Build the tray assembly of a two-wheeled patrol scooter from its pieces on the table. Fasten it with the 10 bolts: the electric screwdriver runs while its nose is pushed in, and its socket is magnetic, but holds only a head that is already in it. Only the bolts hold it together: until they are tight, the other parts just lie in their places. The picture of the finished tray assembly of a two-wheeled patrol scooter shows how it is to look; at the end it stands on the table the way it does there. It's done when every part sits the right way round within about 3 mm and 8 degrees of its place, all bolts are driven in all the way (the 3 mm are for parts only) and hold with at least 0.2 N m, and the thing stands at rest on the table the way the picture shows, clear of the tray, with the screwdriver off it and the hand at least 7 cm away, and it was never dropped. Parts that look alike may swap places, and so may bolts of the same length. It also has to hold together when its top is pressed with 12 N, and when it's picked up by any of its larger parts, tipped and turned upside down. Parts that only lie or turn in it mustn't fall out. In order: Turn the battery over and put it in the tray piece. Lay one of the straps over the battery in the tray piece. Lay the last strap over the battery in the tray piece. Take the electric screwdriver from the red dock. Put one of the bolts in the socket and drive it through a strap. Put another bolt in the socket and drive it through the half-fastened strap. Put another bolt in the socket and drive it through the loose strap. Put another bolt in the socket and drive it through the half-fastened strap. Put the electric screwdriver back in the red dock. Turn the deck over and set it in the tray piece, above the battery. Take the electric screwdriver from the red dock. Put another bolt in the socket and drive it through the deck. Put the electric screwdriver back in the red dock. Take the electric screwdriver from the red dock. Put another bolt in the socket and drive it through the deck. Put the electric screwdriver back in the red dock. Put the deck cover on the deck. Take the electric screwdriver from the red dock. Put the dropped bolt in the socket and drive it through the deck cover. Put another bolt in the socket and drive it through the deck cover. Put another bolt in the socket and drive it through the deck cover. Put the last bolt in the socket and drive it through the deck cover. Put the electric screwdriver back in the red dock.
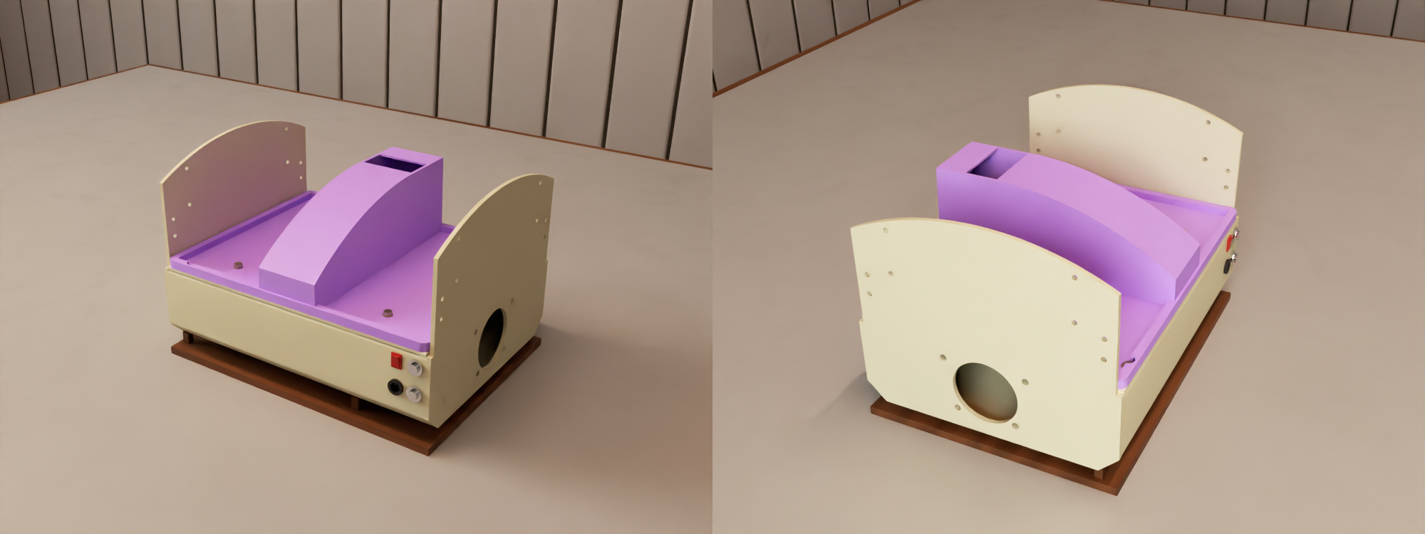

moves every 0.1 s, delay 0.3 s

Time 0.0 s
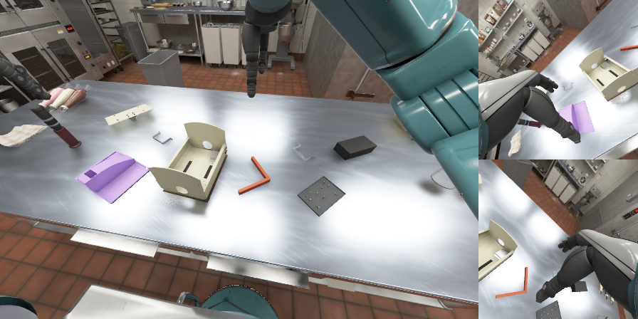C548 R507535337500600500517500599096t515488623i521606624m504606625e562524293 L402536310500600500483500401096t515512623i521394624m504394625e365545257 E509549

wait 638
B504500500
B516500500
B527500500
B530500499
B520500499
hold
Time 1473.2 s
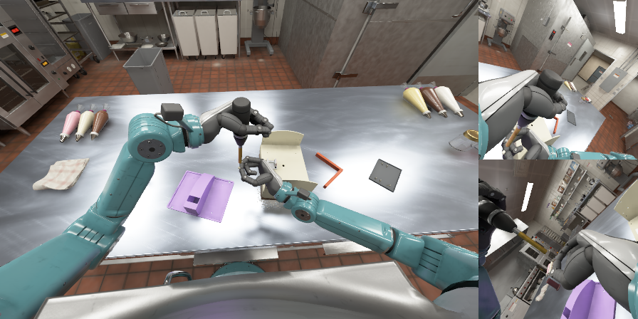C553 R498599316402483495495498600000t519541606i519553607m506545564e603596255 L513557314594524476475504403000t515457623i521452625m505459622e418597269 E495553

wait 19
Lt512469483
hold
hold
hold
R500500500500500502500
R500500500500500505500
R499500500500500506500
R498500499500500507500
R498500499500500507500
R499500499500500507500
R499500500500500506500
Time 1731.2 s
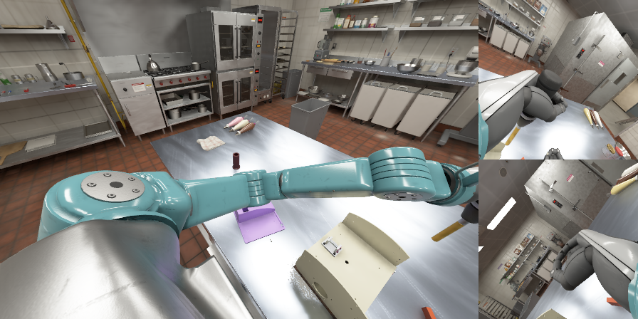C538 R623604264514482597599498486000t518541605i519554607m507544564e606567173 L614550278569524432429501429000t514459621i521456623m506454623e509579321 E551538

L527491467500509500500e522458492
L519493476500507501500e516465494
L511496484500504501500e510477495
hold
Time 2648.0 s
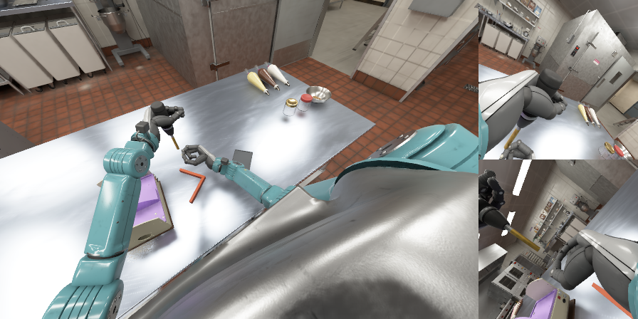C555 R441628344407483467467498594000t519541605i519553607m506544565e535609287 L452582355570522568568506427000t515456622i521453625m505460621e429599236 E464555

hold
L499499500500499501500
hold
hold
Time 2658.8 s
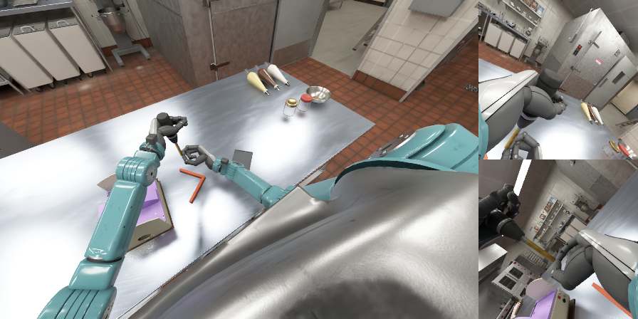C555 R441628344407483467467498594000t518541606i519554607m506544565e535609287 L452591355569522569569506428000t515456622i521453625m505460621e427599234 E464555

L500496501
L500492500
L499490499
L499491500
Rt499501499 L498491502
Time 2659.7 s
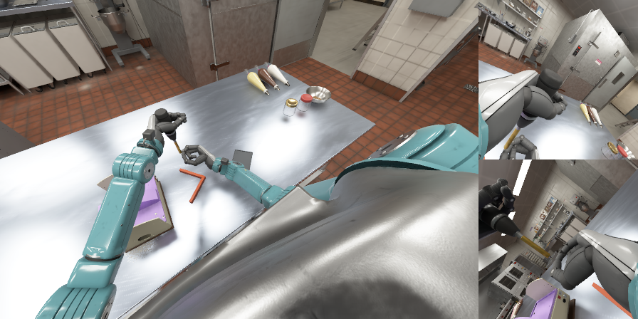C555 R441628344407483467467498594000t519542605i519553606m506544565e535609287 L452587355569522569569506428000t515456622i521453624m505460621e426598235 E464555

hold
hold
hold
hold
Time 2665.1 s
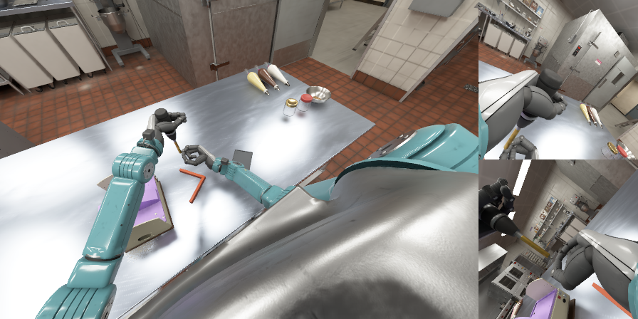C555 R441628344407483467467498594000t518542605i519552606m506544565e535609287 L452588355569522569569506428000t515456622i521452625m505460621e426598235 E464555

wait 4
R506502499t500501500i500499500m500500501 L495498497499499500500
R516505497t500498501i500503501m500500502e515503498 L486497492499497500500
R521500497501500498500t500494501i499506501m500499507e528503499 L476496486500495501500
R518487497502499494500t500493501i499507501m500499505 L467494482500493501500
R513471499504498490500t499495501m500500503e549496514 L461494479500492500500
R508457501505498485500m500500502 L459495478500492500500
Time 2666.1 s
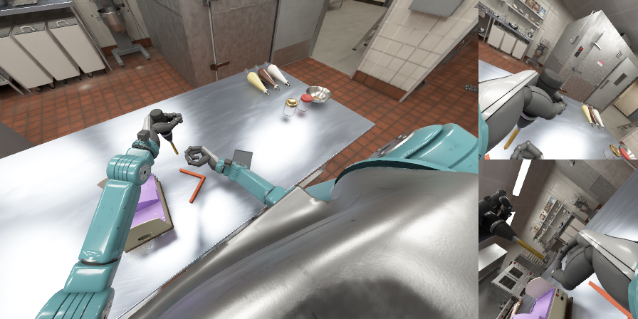C555 R446629343407483467467498594000t518541605i519554607m506544566e538610286 L448587353567522571572505430000t515456622i521452625m505460621e426599233 E464555

R511455503506498483500m500500502 L460496478499492501500
R521463506507498483500m500500502 L460497478499492501500
R534478511507498483500m500500502 L462501479500492501500
R545491514507498482500m500500502 L468507482500493500500e492502480
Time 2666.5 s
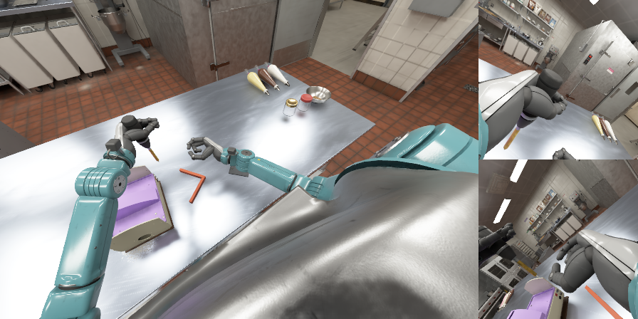C555 R450616343406502465465499594002t517535607i518560608m506543571e559607294 L431585344559522578579506439000t515456622i521452625m505460621e422602225 E464555

R547503513508497481500 L478516488500495500500
R542514511508497482500e525454515 L490528495
R535525509508498482500 L497537499
R530535507508498482500e506479508 L499536501
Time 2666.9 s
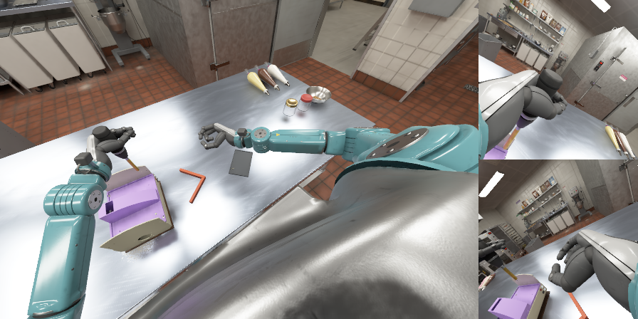C555 R466609347412530464462499592002t517534607i518560608m506543574e582581319 L416587336550522584585506448000t515456622i521452625m505460621e418603216 E464555

R526540507508497482500 L498531501
R524543507508497482500 L499523501
R524543508508498482500 L500514500
R523544506508498482500
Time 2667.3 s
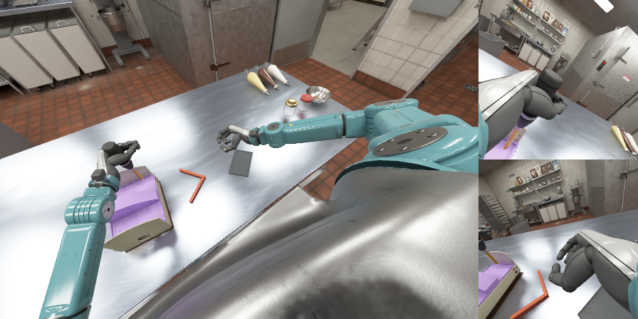C555 R481622351424556467459499591002t517534607i518560608m506543574e589565324 L414601336549522585586506449000t515456622i521452625m505460621e420605212 E464555

R522543505508498482500 L500501500
R521542506508498484500
R516538505506498488500
R508531502503499493500
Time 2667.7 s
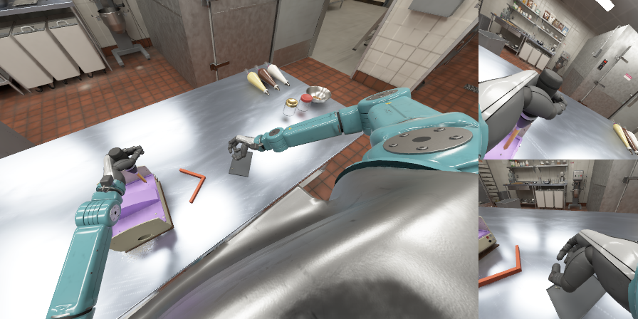C555 R492642354443577472455499589002t517534607i518560608m506543574e586562328 L414607336549521585586506449000t515456622i521452625m505460621e421605211 E464555

R502520500
R500509500
hold
hold
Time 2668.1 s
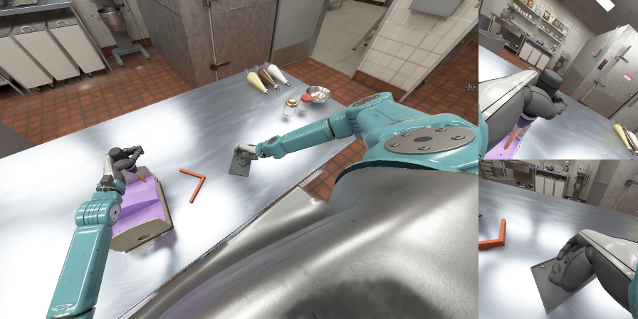C555 R498657355456587477453500588002t517534607i518560608m506543574e581566329 L414607336549522585586506449000t515456622i521452625m505460621e421605211 E464555

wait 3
E506500
E527500
E559499
E592499
E618499
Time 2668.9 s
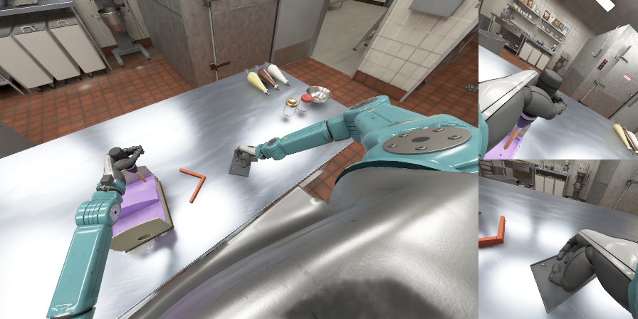C555 R498658356456587477454500589002t517534607i518560608m506543574e581568328 L414607336549522584585506449000t515456622i521452625m505460621e420605212 E464555

E632499
E631498
E615498
E586499
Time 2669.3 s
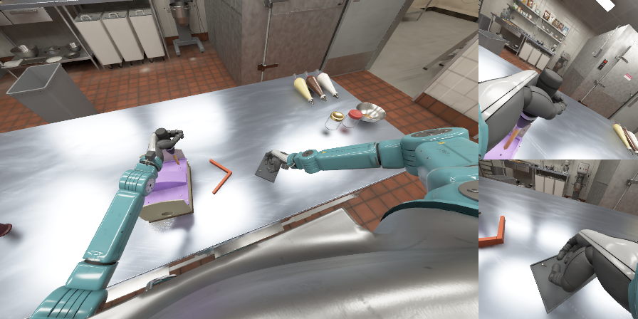C554 R531658351451587490479500598002t517534607i518560608m506543574e604568303 L445607355570522568569506428000t515456622i521452625m505460621e418605233 E479555

E551500
hold
hold
hold
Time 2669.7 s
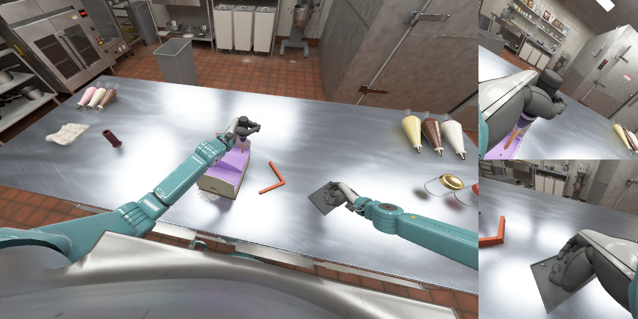C554 R592658313454587519537500593002t517534607i518560608m506543574e625568232 L522607364596522518517506402000t515456622i521452625m505460621e432605278 E513554

hold
hold
hold
hold
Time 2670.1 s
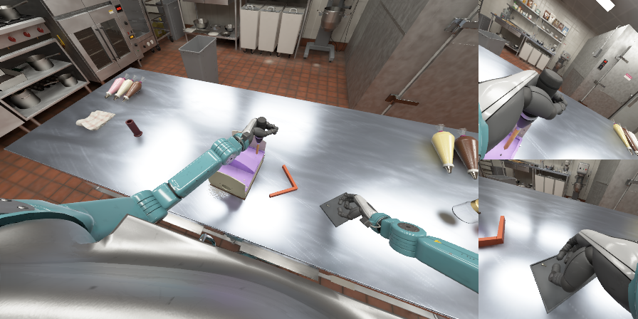C554 R598658305456587522545500589002t517534607i518560608m506543574e624568221 L533607362597522510508506401000t515456622i521452625m505460621e436605284 E518554

hold
hold
hold
hold
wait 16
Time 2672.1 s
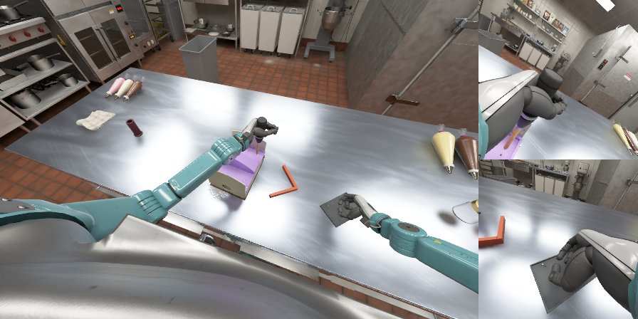C554 R598658305456587522545500589002t517534607i518560608m506543574e624568221 L533607362597522510508506401000t515456622i521453625m505460621e436605284 E518554

hold
hold
hold
hold
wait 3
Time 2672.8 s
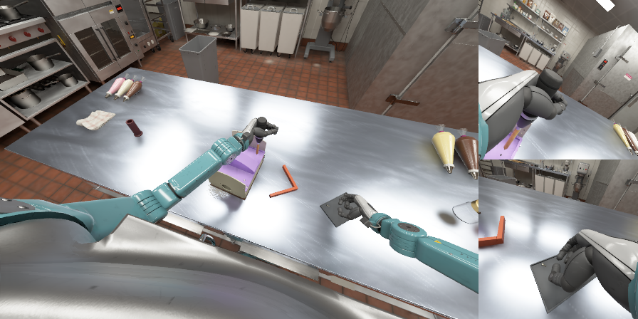C554 R598658305456587522545500589002t517534607i518560608m506543574e624568221 L533607362597522510508506401000t515456622i521453625m505460621e436605284 E518554

hold
hold
hold
hold
hold
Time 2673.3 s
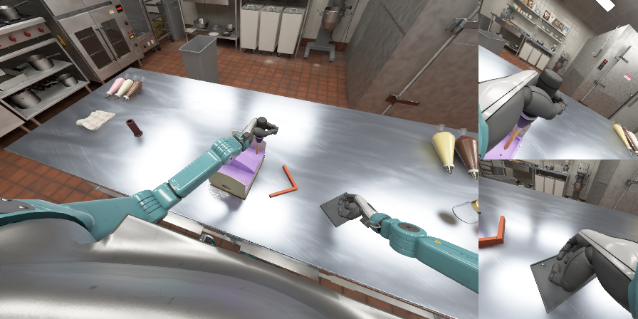C554 R598658305456587522545500589002t517534607i518560608m506543574e624568221 L533607362597522510508506401000t515456622i521453625m505460621e436605284 E518554

hold
hold
hold
hold
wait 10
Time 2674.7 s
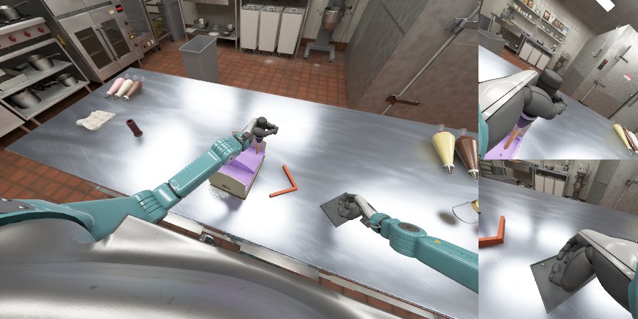C554 R598658305456587522545500589002t517534607i518560608m506543574e624568221 L533607362597522510508506401000t515456622i521453625m505460621e436605284 E518554

hold
hold
hold
hold
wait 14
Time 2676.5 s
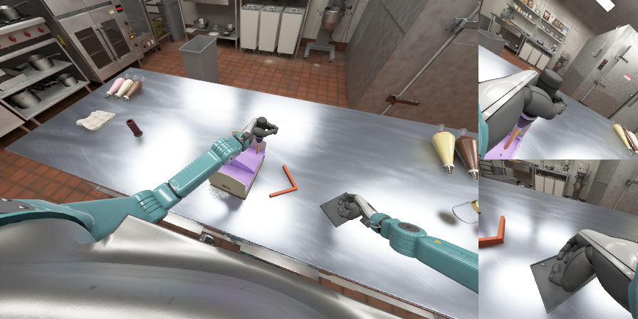C554 R598658305456587522545500589002t517534607i518560608m506543574e624568221 L533607362597522510508506401000t515456622i521453625m505460621e436605284 E518554

hold
hold
hold
hold
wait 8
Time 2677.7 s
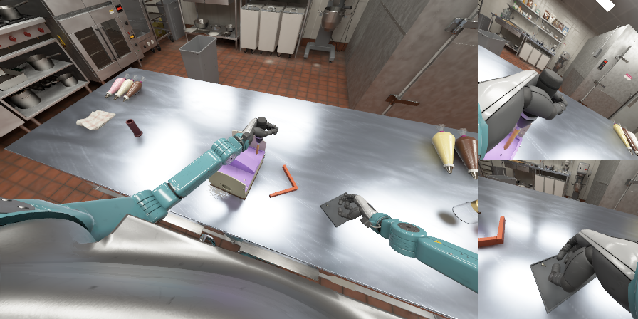C554 R598658305456587522545500589002t517534607i518560608m506543574e624568221 L533607362597522510508506401000t515456622i521453625m505460621e436605284 E518554

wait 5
L500502499
L499504499
L499506498499500501500
L499506498
L500505499
L500503499
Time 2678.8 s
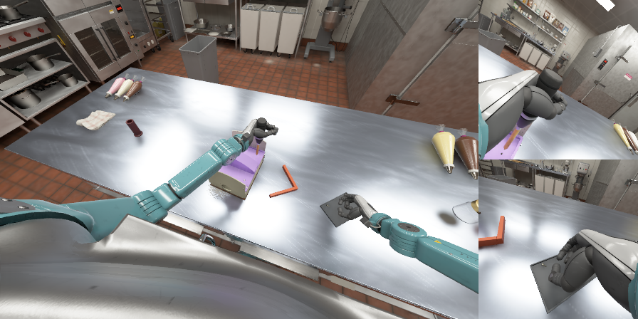C554 R598658305456587522545500589002t517534607i518560608m506543574e624568221 L533608361597522510508506401000t515456622i521453625m505460621e436606283 E518554

L500502500
hold
L499500500
L499500500
